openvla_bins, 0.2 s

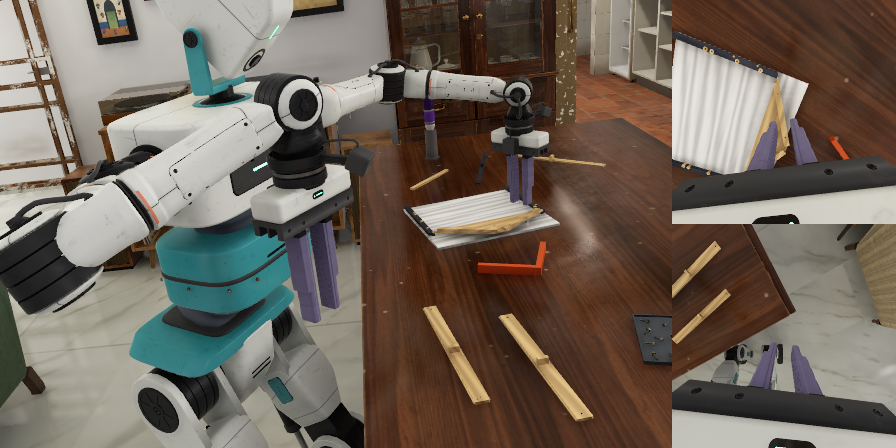R -20 102 818, 13 92 37, -62 37 -69, 27. L 447 -63 1568, 13 92 37, 64 21 -74, 24. Base. Camera 663, -13 -92 -37

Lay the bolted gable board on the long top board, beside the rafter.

128 128 128 128 128 128 54 114 134 102 130 135 131 54 128 128 128
